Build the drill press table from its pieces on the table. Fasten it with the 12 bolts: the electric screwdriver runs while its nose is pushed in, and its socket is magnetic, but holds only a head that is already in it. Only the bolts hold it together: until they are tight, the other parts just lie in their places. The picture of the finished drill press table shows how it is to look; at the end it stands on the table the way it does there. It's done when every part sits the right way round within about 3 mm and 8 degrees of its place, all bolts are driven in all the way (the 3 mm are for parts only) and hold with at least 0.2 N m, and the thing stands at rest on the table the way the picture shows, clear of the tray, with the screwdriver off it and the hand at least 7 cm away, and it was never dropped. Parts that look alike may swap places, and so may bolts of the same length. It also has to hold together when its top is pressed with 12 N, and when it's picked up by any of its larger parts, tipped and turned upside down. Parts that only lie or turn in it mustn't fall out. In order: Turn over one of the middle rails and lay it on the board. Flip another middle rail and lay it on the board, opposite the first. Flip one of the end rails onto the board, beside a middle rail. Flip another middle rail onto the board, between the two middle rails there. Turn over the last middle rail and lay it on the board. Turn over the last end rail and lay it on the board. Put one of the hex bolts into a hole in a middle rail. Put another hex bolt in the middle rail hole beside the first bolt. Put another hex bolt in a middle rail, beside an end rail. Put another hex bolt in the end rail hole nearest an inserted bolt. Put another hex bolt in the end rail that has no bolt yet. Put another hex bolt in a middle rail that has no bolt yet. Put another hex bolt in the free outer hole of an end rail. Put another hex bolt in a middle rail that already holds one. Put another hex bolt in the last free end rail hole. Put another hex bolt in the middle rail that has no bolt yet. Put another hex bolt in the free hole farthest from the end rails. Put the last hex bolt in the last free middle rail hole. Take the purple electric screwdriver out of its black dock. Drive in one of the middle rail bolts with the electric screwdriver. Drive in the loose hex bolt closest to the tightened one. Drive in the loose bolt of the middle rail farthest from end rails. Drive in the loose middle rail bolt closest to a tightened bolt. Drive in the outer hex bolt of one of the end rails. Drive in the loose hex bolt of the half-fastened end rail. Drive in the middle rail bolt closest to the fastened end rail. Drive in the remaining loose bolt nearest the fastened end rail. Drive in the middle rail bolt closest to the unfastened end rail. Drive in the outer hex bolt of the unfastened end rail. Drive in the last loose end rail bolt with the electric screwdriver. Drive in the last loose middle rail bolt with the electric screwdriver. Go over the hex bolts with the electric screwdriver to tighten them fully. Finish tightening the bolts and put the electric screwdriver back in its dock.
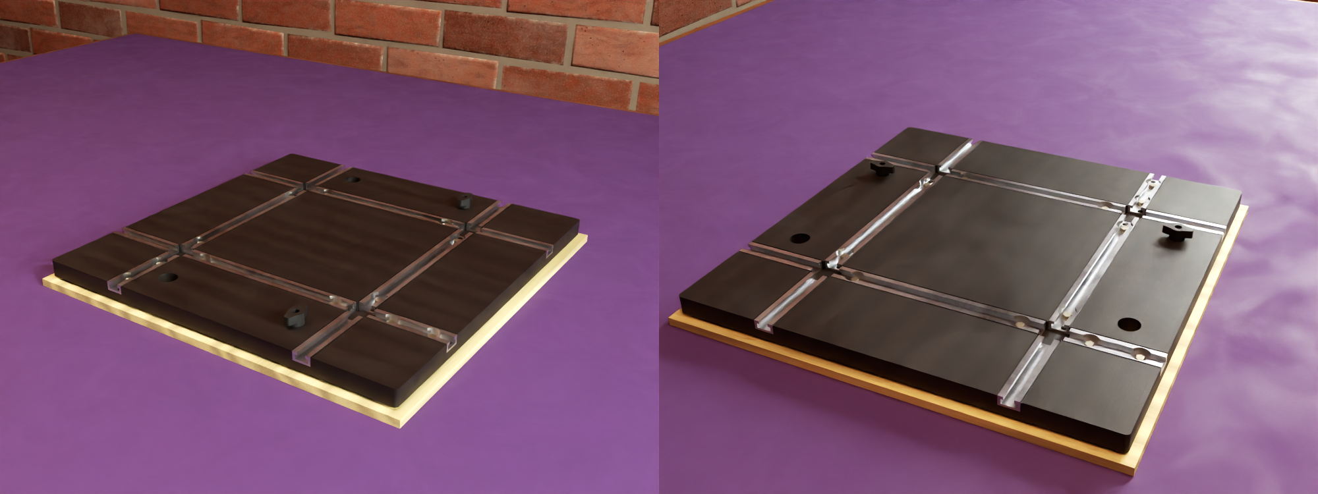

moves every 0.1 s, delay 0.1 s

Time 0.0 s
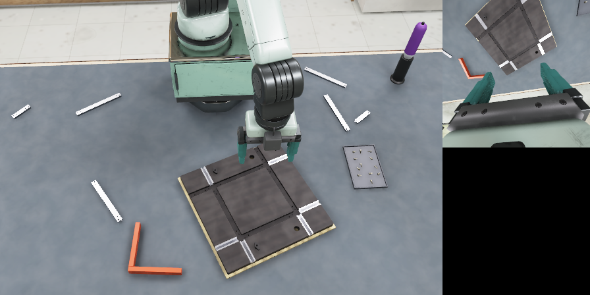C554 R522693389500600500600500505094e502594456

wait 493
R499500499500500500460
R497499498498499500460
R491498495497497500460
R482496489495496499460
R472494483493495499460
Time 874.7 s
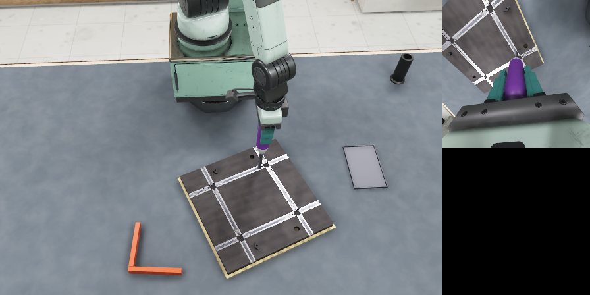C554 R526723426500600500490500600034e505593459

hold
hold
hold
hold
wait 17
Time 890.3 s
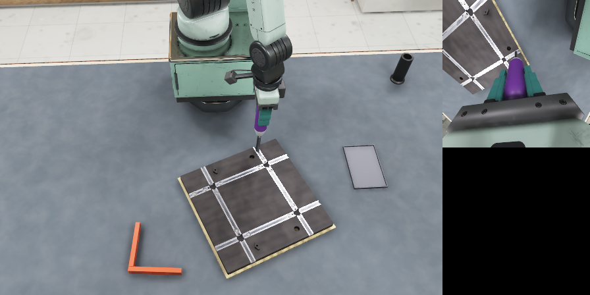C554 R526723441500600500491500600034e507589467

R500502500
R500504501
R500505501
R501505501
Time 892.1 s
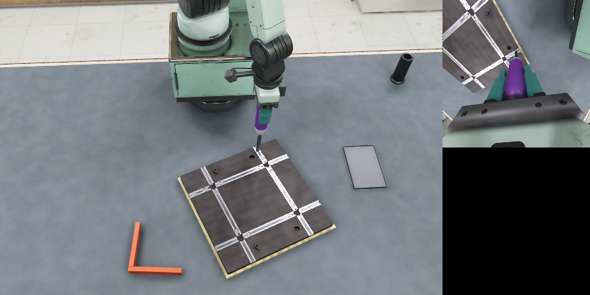C554 R526718440500600500491500600034e504587470

R511488485
R510497485
R507502490
R503502495
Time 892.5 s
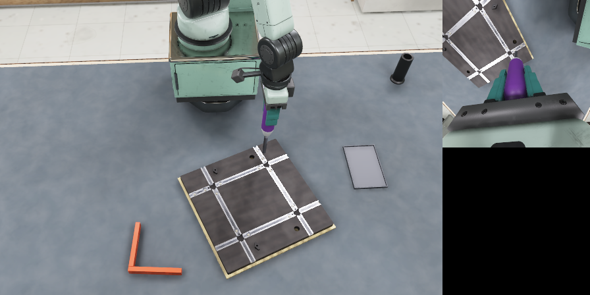C554 R530716434500600500491500600034e505588469

hold
hold
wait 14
R500500500
R498503500
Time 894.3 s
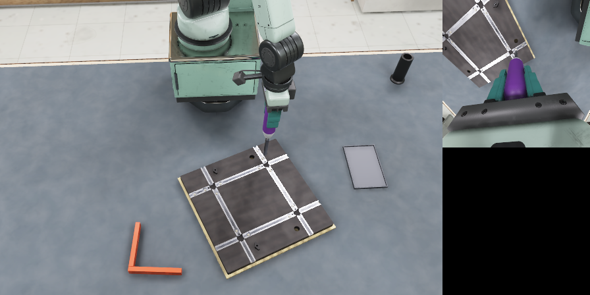C554 R530716434500600500491500600034e505588468

R495507501
R496507500
R499506499
R500504500
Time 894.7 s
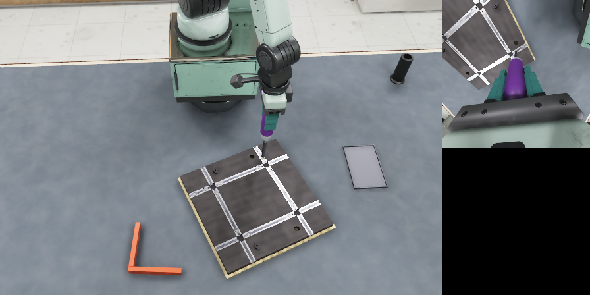C554 R529720434500600500491500600034e506589466

R500503500
R500502500
R500501500
R500501500
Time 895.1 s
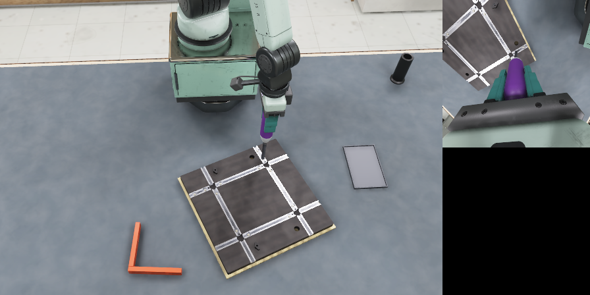C554 R529721434500600500491500600034e507590465

R500503500
R500504500
R500505500
R500505500
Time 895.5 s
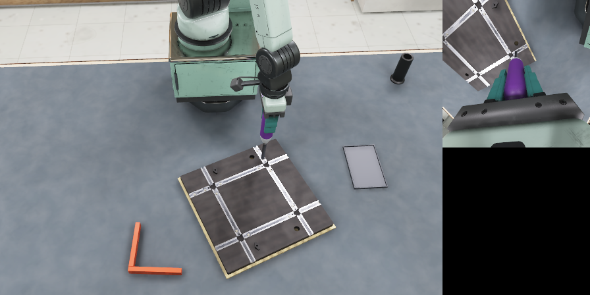C554 R529722434500600500491500600034e507591464

R500505500
R500503500
hold
R500503500
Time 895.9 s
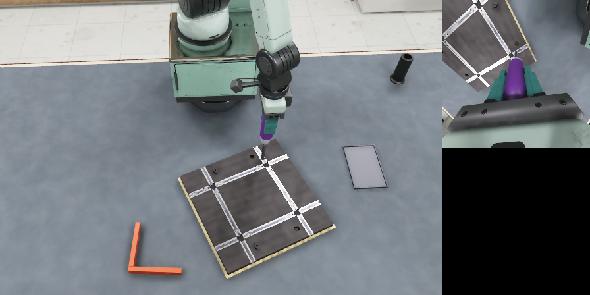C554 R529722434500600500491500600034e507591464

hold
hold
hold
hold
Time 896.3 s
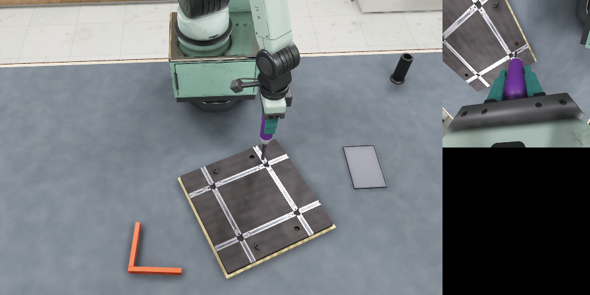C554 R529722434500600500491500600034e507591463

hold
hold
hold
hold
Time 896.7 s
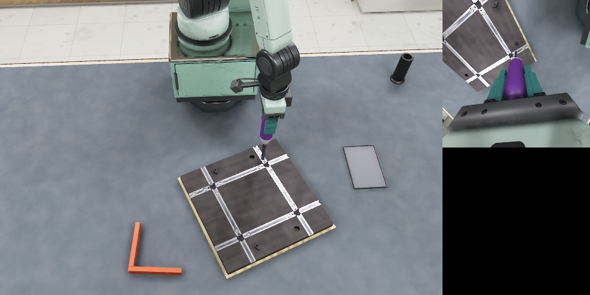C554 R529722434500600500491500600034e507591463

hold
hold
R500503500
hold
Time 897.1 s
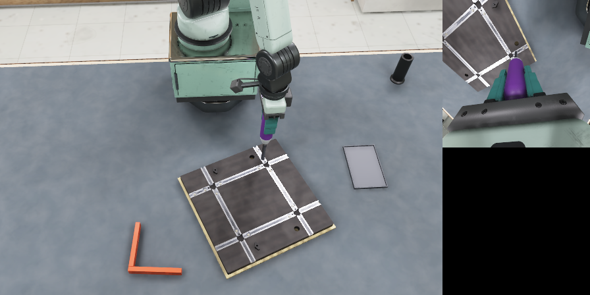C554 R529722434500600500491500600034e507591463

R500503500
R500504501
hold
R500504501
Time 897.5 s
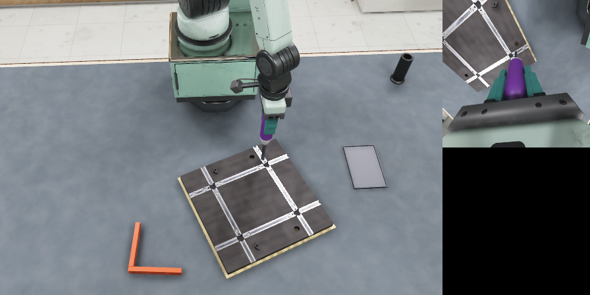C554 R529723434500600500491500600034e508591463

R500504500
hold
hold
hold
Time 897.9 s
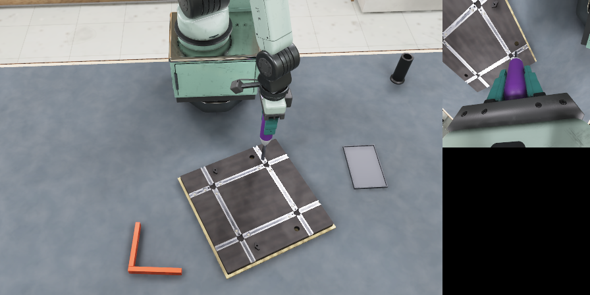C554 R529723434500600500491500600034e508591463

hold
hold
hold
hold
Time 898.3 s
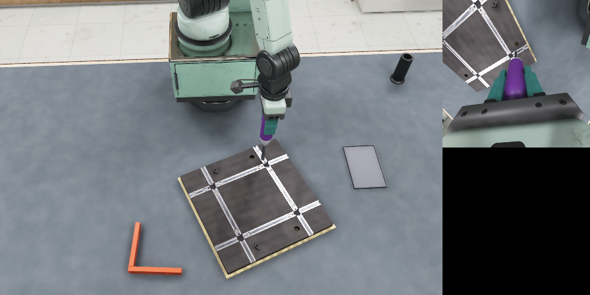C554 R529723434499600500491500600034e508591463

hold
hold
hold
hold
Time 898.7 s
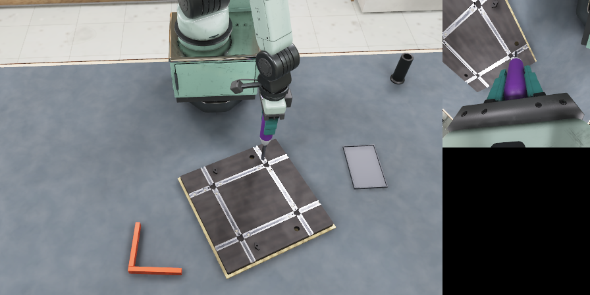C554 R529723434500600500491500600034e508591463

R500501501
R500500501
R500499500
R500499500
R500502500
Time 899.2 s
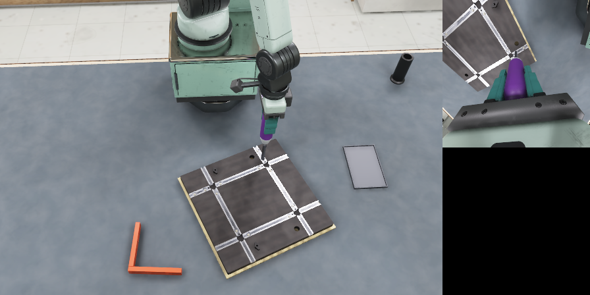C554 R529722434500600500491500600034e507591464

R500504500
R500505500
R500505500
hold
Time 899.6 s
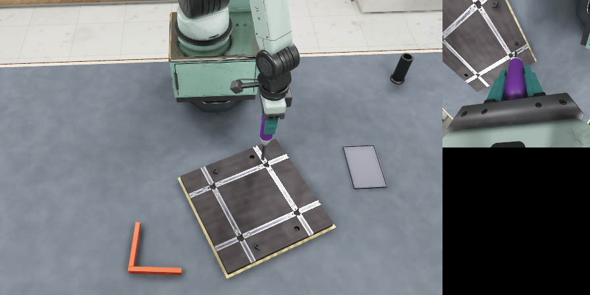C554 R529723434500600500490500599034e508591463

hold
hold
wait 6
R500499500
R500494500
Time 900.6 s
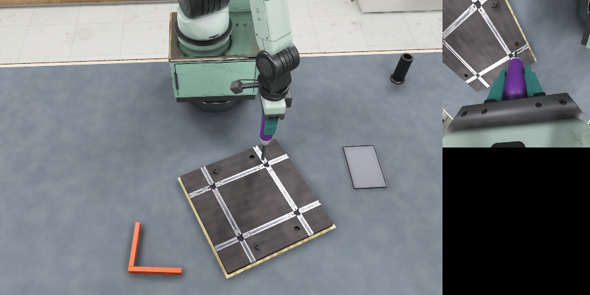C554 R529723434500600500491500600034e507591463

R501487500
R503480497
R508480487
R512487479
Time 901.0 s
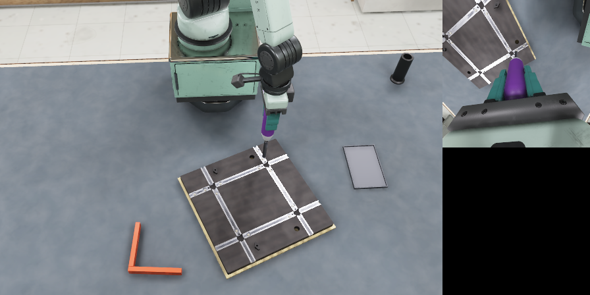C554 R530717432500600500491500600034e505589467

R512495479
R510502484
R507504490
R504503494
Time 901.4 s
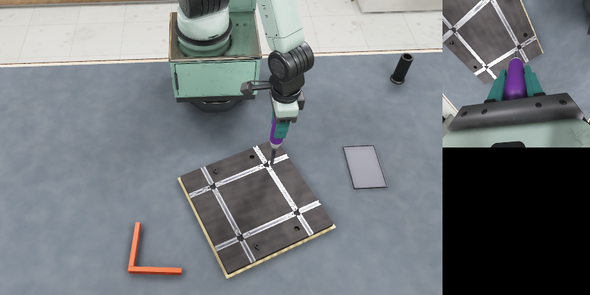C554 R535716424500600500491500600034e507591463

hold
hold
hold
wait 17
R499501500
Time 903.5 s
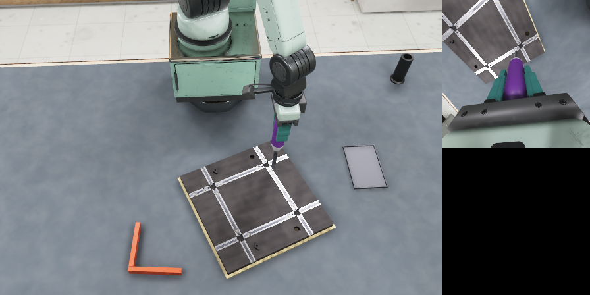C554 R536716423500600500491500600034e507592462

R496505500
R495508500
R497507500
R499505500
